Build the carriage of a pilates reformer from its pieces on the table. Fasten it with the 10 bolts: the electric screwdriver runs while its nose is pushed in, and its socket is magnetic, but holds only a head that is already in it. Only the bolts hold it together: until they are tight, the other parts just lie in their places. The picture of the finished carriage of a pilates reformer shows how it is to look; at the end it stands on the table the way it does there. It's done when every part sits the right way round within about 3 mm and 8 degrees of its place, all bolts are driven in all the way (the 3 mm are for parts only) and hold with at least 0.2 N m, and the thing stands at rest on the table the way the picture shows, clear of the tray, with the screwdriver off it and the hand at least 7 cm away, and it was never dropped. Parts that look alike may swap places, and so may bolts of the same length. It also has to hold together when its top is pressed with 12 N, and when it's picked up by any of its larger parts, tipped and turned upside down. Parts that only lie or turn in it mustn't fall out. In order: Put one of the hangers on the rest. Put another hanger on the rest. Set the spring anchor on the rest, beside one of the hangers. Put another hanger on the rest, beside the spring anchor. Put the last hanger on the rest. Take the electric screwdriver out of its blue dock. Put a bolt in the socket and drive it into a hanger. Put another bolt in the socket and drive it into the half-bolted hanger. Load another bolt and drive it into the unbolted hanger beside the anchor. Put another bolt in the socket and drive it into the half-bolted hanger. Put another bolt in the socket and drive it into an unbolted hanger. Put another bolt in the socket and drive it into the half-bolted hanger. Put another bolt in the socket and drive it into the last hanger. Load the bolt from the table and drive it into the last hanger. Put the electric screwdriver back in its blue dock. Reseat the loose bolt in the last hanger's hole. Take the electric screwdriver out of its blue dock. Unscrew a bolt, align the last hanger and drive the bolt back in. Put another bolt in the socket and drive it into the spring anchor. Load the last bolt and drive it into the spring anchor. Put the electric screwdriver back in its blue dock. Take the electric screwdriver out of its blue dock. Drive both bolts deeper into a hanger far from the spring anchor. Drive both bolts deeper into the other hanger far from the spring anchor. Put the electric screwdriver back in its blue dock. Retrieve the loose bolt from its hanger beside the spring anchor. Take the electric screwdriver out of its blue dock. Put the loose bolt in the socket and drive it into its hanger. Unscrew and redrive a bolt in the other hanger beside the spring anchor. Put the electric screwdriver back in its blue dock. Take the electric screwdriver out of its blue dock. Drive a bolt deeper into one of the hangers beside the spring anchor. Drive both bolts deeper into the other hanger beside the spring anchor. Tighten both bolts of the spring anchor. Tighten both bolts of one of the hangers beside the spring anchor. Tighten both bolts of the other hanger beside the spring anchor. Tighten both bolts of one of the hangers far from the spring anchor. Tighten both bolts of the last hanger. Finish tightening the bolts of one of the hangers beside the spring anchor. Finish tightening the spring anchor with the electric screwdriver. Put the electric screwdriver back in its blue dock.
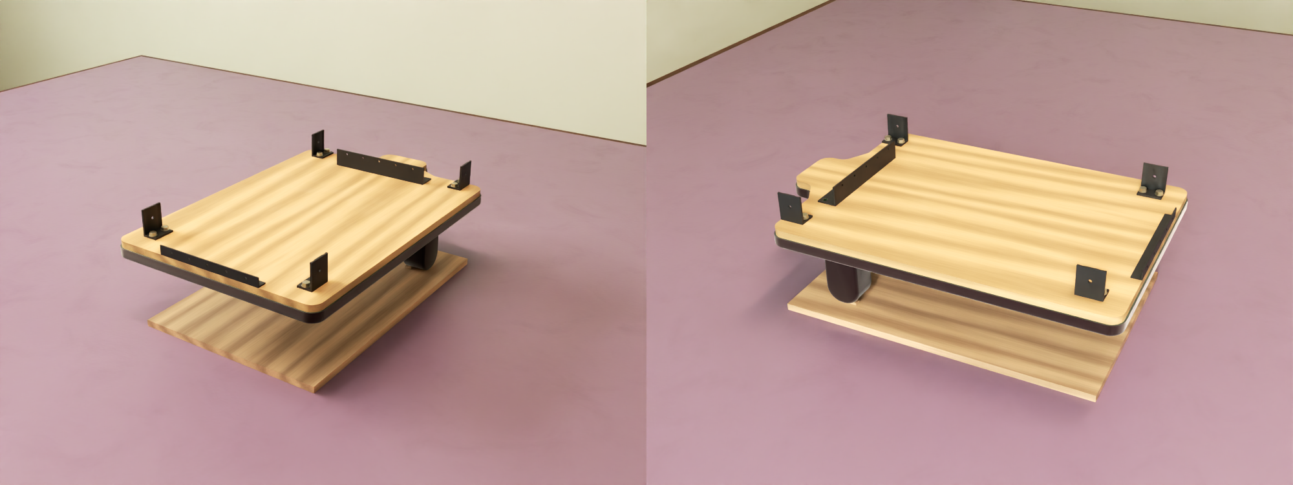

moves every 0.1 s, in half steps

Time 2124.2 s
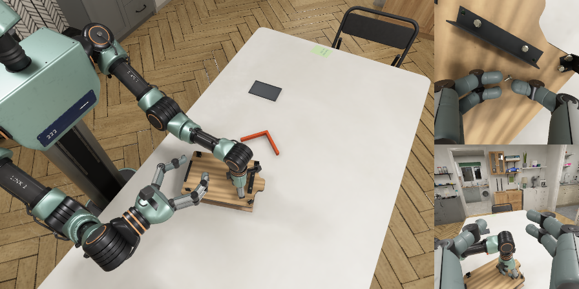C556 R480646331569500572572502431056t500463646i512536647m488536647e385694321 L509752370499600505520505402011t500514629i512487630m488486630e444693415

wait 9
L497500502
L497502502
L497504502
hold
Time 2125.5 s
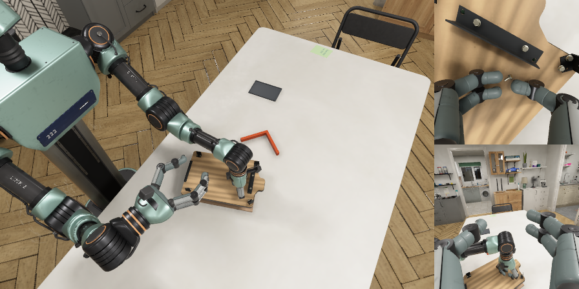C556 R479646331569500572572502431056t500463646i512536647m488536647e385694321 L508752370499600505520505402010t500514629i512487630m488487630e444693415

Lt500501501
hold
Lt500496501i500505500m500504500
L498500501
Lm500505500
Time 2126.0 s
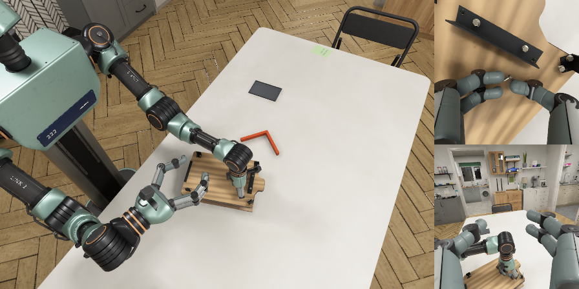C556 R480646331569500572572502431056t500463646i512536647m488536647e385694321 L508753370499600505520505402005t500511629i512490630m488489630e444693415

L498496501t500497500i500505500m500505500
Lt500497500i500505500
L496498501t500497500m500499500
Lt500497500m500498500
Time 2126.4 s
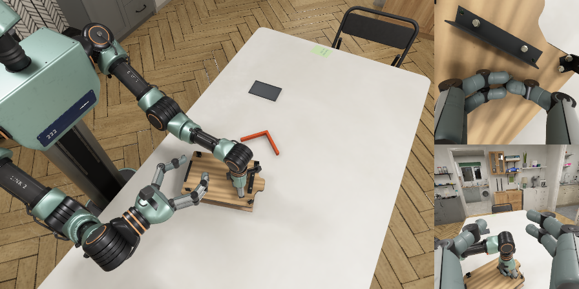C556 R480646331569500572572502431056t500463646i512536647m488536647e385694321 L509752370499600505520505402000t500508629i512495630m488493630e444693415

Lt500500499m500502500
L498498501t500499499i500502499m500504499
L498494501t500497498i500503498m500506498
L500488503
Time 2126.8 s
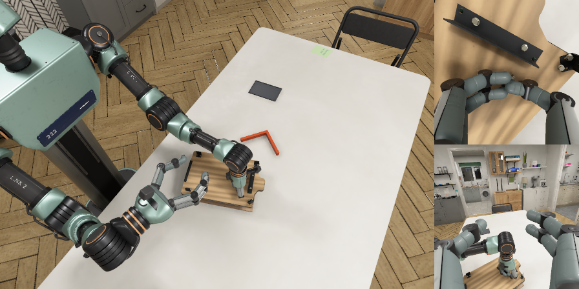C556 R480646331569500572572502431056t500463646i512536647m488536647e385694321 L508752370499600505520505402000t500506628i512497629m488495629e444693415

L500480503m500503499
L498480501i500502500
L498478501t500498499m500502500
L498474501
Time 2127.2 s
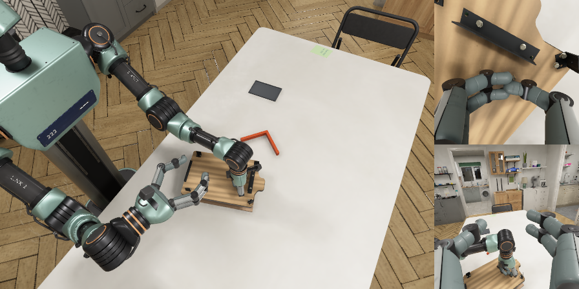C556 R480646331569500572572502431056t500463646i512536647m488536647e385694321 L508749370499600505520505402000t500505628i512498629m488497629e443693414

L498472501m500502499
L498474501t500497499
L498476501m500502499
L498480501
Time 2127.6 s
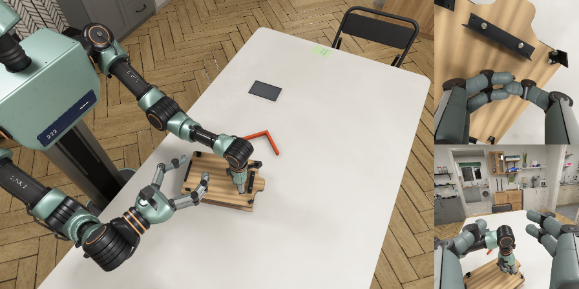C556 R480646331569500572572502431056t500463646i512536647m488536647e385694321 L509744370499600505520505402000t500504628i512499629m488497629e444692414

Lt500498499
Li500501499
hold
hold
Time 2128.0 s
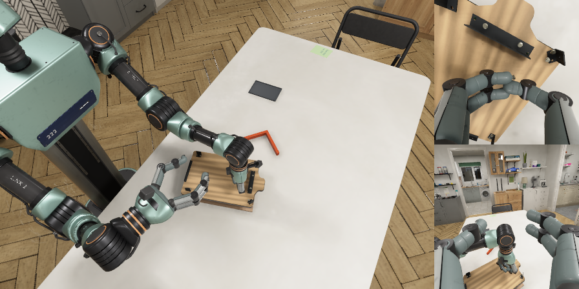C556 R480646331569500572572502431056t500463646i512536647m488536647e385694321 L509743370499600505520505402000t500504628i512498629m488497629e444692414

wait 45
L498498501498502501500
L496496501498510501500
L493496500500522500500
L485496496500544500500
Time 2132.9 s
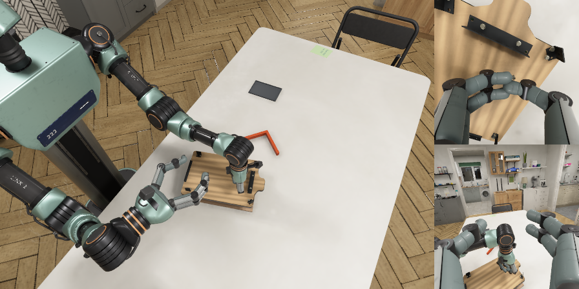C556 R480646331569500572572502431056t500463646i512536647m488536647e385694321 L508743370499600504513504401000t500504628i512498629m488497629e444692414

L478494491498568501500
L473492490497590502500
L470492490497602502500
L467492489497608502500
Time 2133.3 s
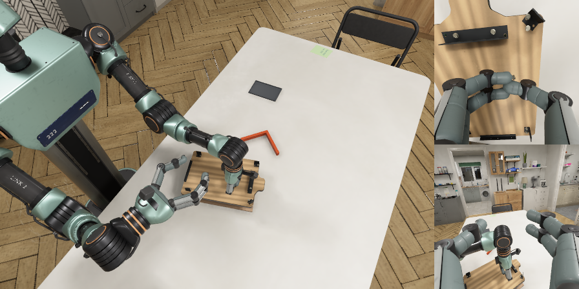C556 R480646331569500573572502431056t500463646i512536647m488536647e385694321 L504742367500600503456503410000t500504628i512498629m488497629e440696413

L467492489498610501500
L470492493498602501500
L472492493498592501500
L479494495498568501500
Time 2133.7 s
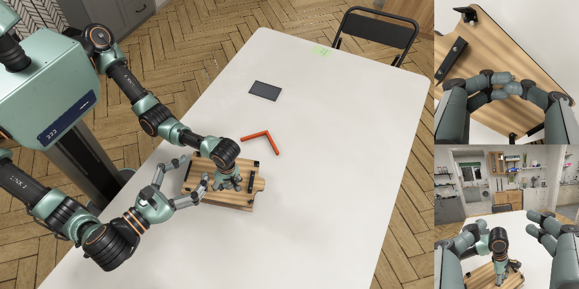C556 R480646331569500573572502431056t500463646i512536647m488536647e385694321 L498741365500600502408501461000t500504628i512498629m488497629e435699412

L488496497498544501500
L492498499498524501500
L496498501
hold
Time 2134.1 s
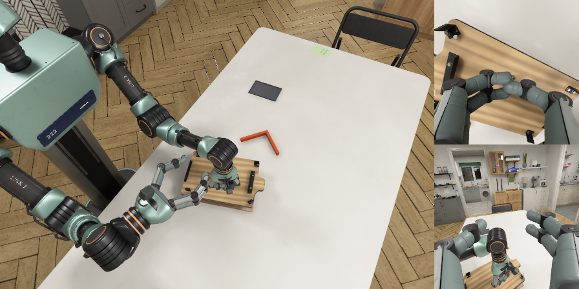C556 R480646331569500572572502431056t500463646i512536647m488536647e385694321 L496741364500600501402500482000t500504628i512498629m488497629e434700412

hold
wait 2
B499493500
B496480500
B492465500
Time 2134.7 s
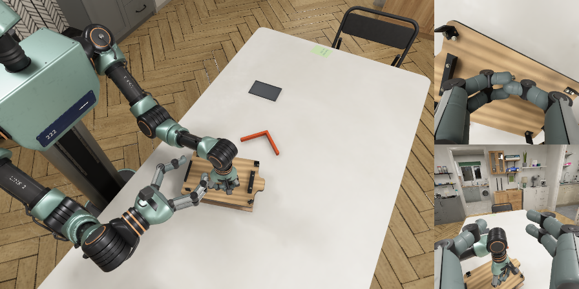C556 R479646330569501572572502431056t500463646i512536647m488536647e383694319 L495741363499600500402500481000t500504628i512498629m488497629e432700410

B489453500
B487443500
L493494498502500499500 B487440500
L500498503 B487439500
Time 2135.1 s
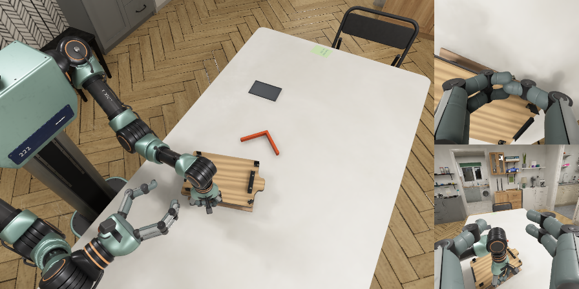C556 R461646312569500572572502431056t500463646i512536647m488536647e368694303 L478740346500600501402500481000t500504628i512498629m488497629e417700394

B488444500
B490454500
B493468500
L503500508 B496482500
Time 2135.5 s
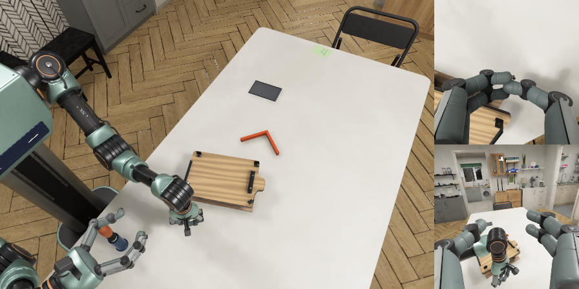C556 R447646297569500572572502431056t500463646i512536647m488536647e354694289 L464740331500600501402501481000t500504628i512498629m488497629e403699379

hold
hold
hold
hold
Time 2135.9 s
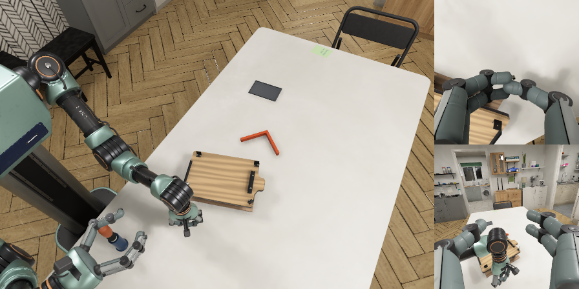C556 R448646298569501573573502431056t500463646i512536647m488536647e353694288 L465741332500600501402500481000t500504628i512498629m488497629e402699379

hold
hold
hold
hold
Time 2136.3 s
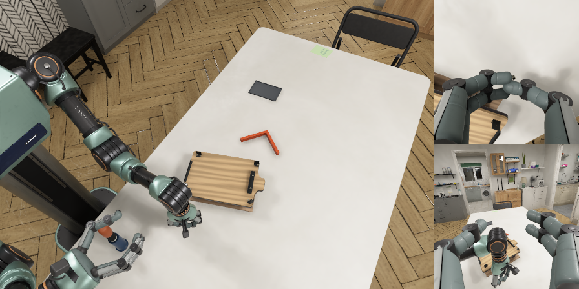C556 R447646297569500572572502431056t500463646i512536647m488536647e353694288 L464740331500600501402500481000t500504628i512498629m488497629e402699378

hold
hold
hold
L497500502
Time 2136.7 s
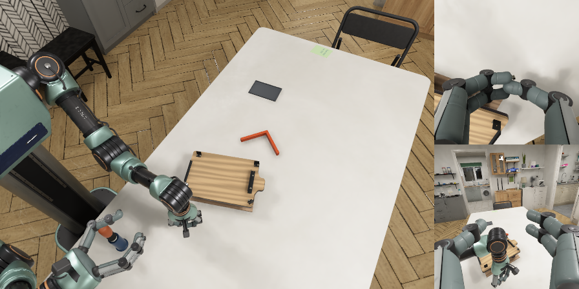C556 R447646298569500573572502431056t500463646i512536647m488536647e353694288 L464741331500600501402500481000t500504628i512498629m488497629e402699378

L498508501
L498518501
L500532500
L500548500
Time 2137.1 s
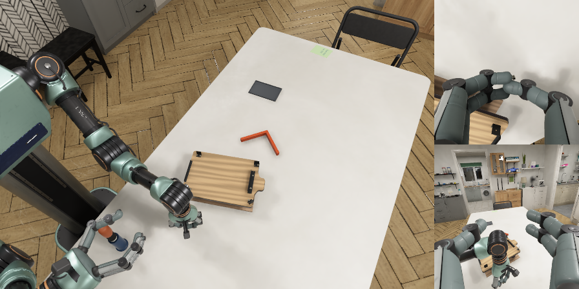C556 R447646298569500573572502431056t500463646i512536647m488536647e353694288 L464744331500600501402500481000t500504628i512498629m488497629e402700379

L502560503
L502568506499498498500
L502568509
L499562508
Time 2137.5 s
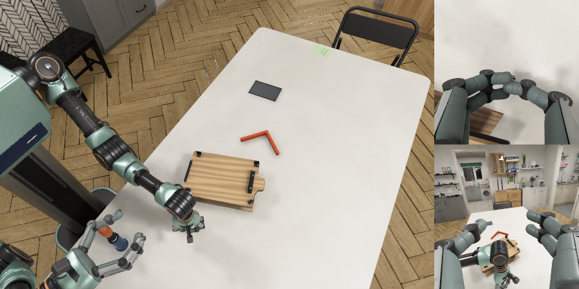C556 R447646298569500572572502431056t500463646i512536647m488536647e353694288 L465758331500600501402500480000t500504628i512498629m488497629e401702381

L499550508
L498540504
L500530503
L498524501
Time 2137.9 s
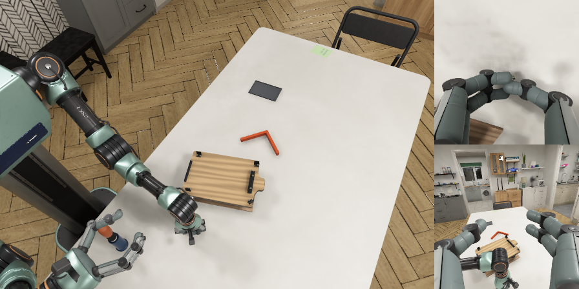C556 R447646298569500572572502431056t500463646i512536647m488536647e353694288 L465768332500600501402500480000t500504628i512498629m488497629e402702382

L498518501500500497500
L498518501
L498512501
L498504501
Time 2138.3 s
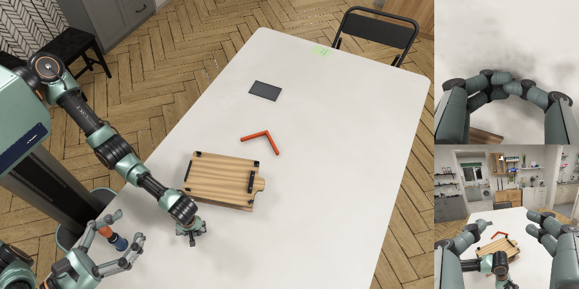C556 R447646298569500573572502431056t500463646i512536647m488536647e353694288 L465772332501600501402501480000t500504628i512498629m488497629e402702381

L498500501
hold
hold
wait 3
L497502502
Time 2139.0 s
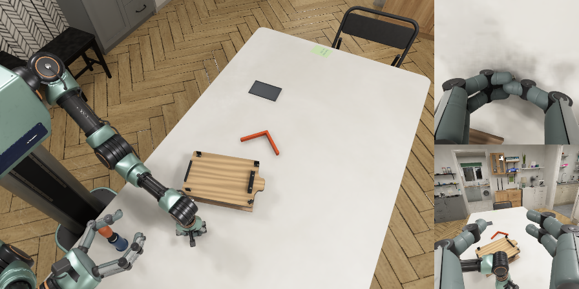C556 R447646298569500573572502431056t500463646i512536647m488536647e353694288 L465772332501600501402502480000t500504628i512498629m488497629e402702381

L497504502
hold
hold
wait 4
L497500502
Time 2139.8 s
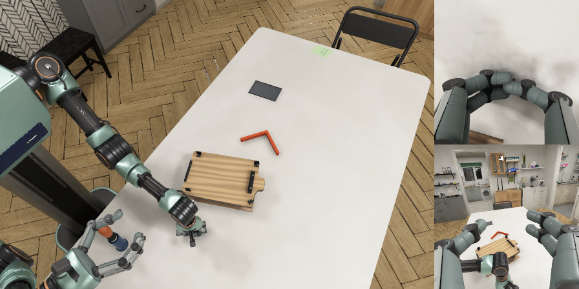C556 R447646298569500573572502431056t500463646i512536647m488536647e353694288 L465773332501600501402502480000t500504628i512498629m488497629e402702382

hold
hold
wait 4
L498498501
L498500501
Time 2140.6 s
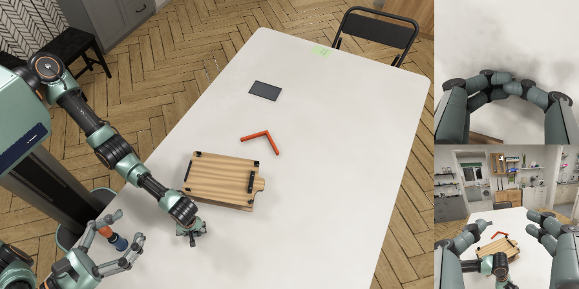C556 R447646298569500573572502431056t500463646i512536647m488536647e353694288 L465773332501600501402502480000t500504628i512498629m488497629e402702382

hold
hold
hold
hold
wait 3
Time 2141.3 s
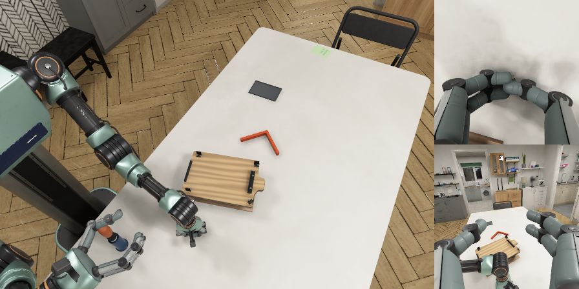C556 R447646298569500573572502431056t500463646i512536647m488536647e353694288 L465773332501600501402502480000t500504628i512498629m488497629e402701381

L498500501
hold
hold
hold
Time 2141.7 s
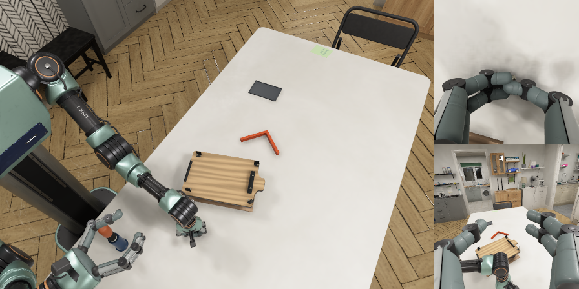C556 R447646298569500573572502431056t500463646i512536647m488536647e353694288 L465773332501600501402501480000t500504628i512499629m488497629e403701381

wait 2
Lt500499499i500499500m500501500
L497498502t500504501i500495501m500496501
Lt500509501i500490501m500491501
Lt500510501i500489501m500490501
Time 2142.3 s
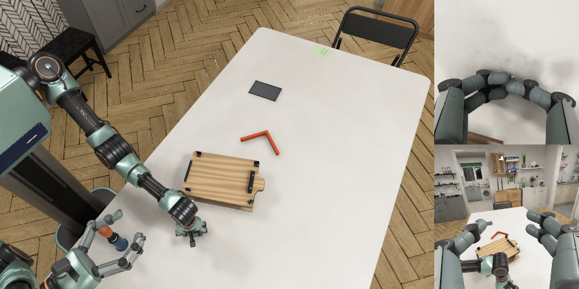C556 R447646298569500573572502431056t500463646i512536647m488536647e353694288 L465773332501600501402502480000t500509628i512493629m488493630e402701382

L500494503t500508501i500491501m500490501
L498488501t500506501m500492501
L498482501t500502501i500498501m500496501
L497480502m500500501
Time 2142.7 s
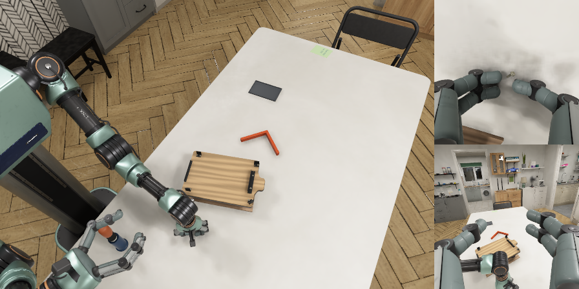C556 R447646298569500573572502431056t500463646i512536647m488536647e353694288 L465771332501600501402502480013t500516629i512486630m488485631e402702382

L497480502t500499500m500502500
L498484501
L498488501
hold
